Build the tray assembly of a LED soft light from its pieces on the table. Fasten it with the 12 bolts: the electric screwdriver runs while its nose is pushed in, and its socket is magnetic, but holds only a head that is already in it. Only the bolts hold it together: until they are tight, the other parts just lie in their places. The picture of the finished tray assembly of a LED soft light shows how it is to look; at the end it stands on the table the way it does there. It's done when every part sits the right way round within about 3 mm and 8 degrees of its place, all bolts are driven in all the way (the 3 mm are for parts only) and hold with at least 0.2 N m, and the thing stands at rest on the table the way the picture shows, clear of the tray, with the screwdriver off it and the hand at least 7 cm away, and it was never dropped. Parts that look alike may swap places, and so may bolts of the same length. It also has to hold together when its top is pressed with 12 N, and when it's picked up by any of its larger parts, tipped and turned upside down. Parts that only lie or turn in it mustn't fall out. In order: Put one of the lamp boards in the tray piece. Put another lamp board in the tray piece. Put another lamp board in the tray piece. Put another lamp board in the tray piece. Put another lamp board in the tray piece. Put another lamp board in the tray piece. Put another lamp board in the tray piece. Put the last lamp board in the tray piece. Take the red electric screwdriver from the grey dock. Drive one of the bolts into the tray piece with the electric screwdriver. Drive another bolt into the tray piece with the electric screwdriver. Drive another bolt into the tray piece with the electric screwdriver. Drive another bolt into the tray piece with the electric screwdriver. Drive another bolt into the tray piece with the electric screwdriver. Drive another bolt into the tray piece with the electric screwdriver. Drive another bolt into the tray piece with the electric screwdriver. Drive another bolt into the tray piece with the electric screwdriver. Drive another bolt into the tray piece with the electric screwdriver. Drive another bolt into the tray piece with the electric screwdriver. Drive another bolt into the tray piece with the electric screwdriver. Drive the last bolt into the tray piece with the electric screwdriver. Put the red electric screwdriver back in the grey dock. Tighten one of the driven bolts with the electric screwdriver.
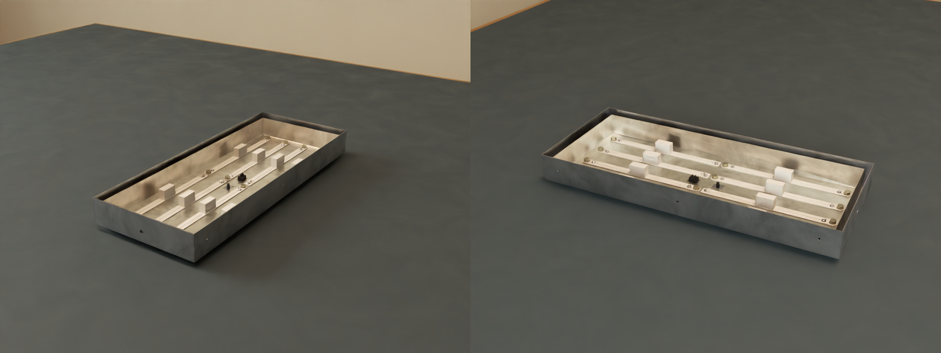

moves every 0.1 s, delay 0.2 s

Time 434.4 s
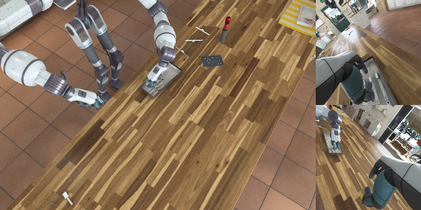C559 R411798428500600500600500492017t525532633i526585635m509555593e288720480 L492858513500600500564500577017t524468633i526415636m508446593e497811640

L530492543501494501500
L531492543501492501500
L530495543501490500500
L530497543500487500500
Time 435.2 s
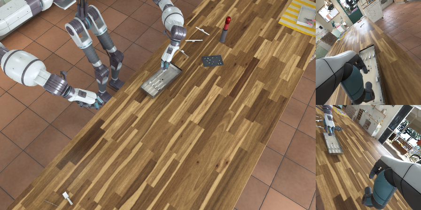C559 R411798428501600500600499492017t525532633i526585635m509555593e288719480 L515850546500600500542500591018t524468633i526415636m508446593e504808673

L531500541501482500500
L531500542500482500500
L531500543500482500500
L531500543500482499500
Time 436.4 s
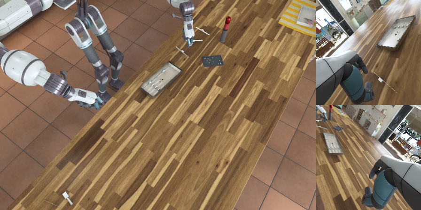C559 R411798428501600500600499492017t525532633i526585635m509555593e288719480 L553850599499600500466500594018t524468633i526415636m508446593e495796723

L529501543501483500500
L530502542501484499500
L531502542501485499500
L530503541500487500500
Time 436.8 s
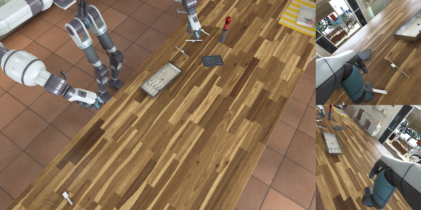C559 R411798428501600500600499492017t525532633i526585635m509555593e288719480 L565850617499600499443500582018t524468633i526415636m508446593e491790734

L531503542500489500500
L529504541500491499500
L527505538501494499500
L524506534501496500500
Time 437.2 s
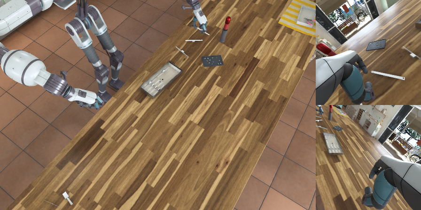C559 R411798428501600500600499492017t525532633i526585635m509555593e288719480 L578851635499600499429500571018t524468633i526415636m508446593e489785741

L520506527
L515507521500499499500
L509508512
L504506507
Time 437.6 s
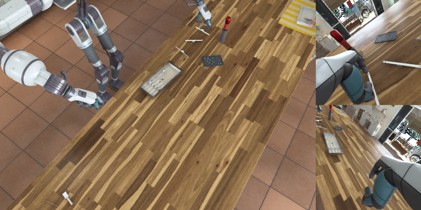C559 R411798428500600500600500492017t525532633i526585635m509555593e288719480 L587853648499600499426500567018t524468633i526415636m508446593e488781744

L501503502
hold
hold
hold
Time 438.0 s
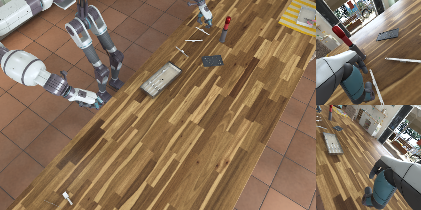C559 R411798428500600500600500492017t525532633i526585635m509555593e288720480 L589855650500600499426500567018t524468633i526415636m508446593e488781744

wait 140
L500502500
L500505500
L500510499
L500515499
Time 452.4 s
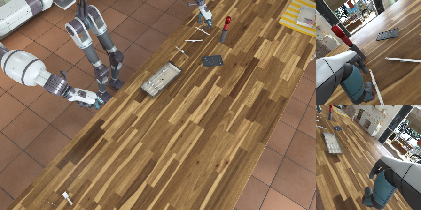C559 R411798428500600500600500492017t525532633i526585635m509555593e288719480 L589856650500600499426500567018t524468633i526415636m508446593e488781744

L500519499
L500520500
L501518500501501500500
L501514500
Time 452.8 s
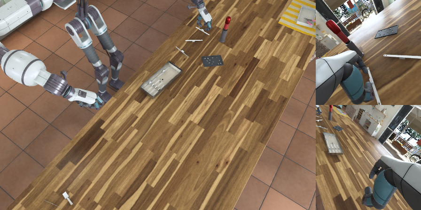C559 R411798428500600500600500492017t525532633i526585635m509555593e288720480 L589863650500600499426500567018t524468633i526415636m508446593e487784742

L501509499500500500500
L500505499
L500502500
hold
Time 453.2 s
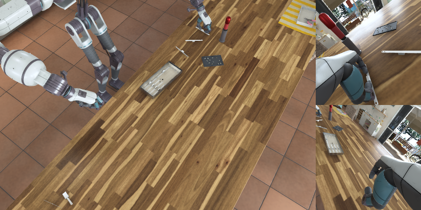C559 R411798428500600500600500492017t525532633i526585635m509555593e288719480 L589868650499600500426500567017t524468633i526415635m508446593e487787740

hold
L500501500i499501500
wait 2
L500502500
hold
L500502500
Lt500498500i500502500
Lt500495500i500505500
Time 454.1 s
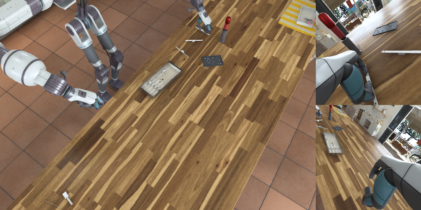C559 R410798428500600500600500492017t525532633i526585635m509555593e288720480 L589868650500600500426500567017t524468633i525416635m508446593e487788740

L500502501
Li500503501
L500502500t500498500
L500503500t500502499i500501500m500500499
Lt500500498i500502499m500500496
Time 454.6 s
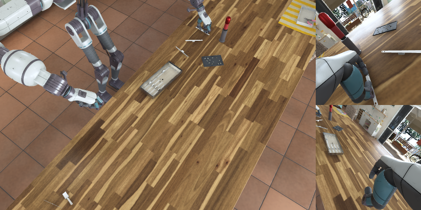C559 R410798428500600500600500492017t525532633i526585635m509555593e288720480 L589868650500600500426500567010t524464634i526421635m508446593e487788740

Lt501499499
Lt501497499i501503499m500500496
Lm500500496
Lt500497499i500503500m500500496
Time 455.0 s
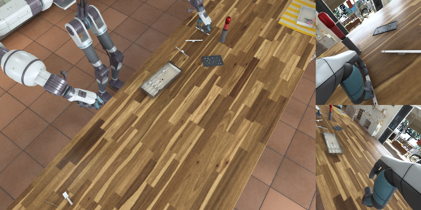C559 R411798428500600500600500492017t525532633i526585635m509555593e288720480 L589869650500600500426500567010t524464632i526423634m509446589e487788740

L500502500t500497500m500500496
Lm500500496
L501503500t500497500i500501501m500500496
Lt500497500i500502501m500500496
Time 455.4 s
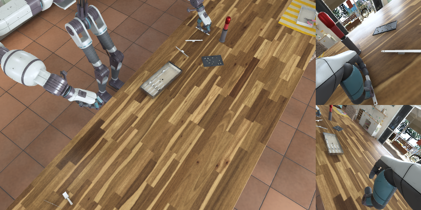C559 R410798428500600500600500492017t525532633i526585635m509555593e288720480 L589869650500600500426500567007t524463632i527426633m509446584e487788740

Lt500496500m500499497
Li500502500m500499498
hold
Lm500499499
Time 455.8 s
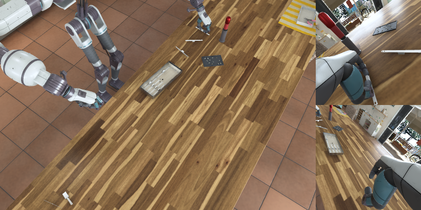C559 R410798428500600500600500492017t525532633i526585635m509555593e288719480 L589869650500600500426500567006t524462633i527427634m509445580e487788740

hold
L500503500
L500501500
L500496500
L500489500
L500480500t501496499i501503499
L500474500
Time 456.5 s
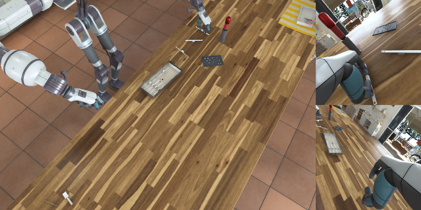C559 R411798428500600500600500492017t525532633i526585635m509555593e288720480 L589868650499600500426500567006t524461633i527427634m509444579e487787740

L500476500t501496499
L500483500i500504499
L500491500
hold
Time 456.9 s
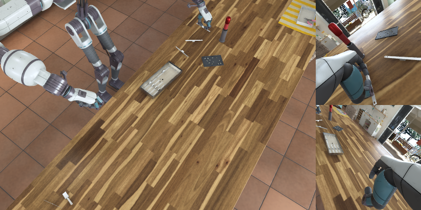C559 R410797428500600500600500492017t525532633i526585635m509555593e288719480 L589858650500600500426500567005t524461633i527426634m509444579e488783743

hold
hold
hold
hold
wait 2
